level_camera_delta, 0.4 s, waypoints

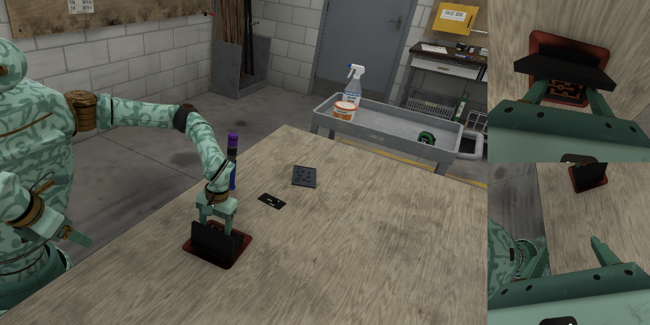R -321 555 602, 31 81 49, 85 -1 -53, 81. L -23 727 838, 1 100 0, -89 1 46, 72. Base. Camera 784, 4 50 86, 100 -9 0

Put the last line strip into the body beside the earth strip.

R500500500 L524457545500500500500
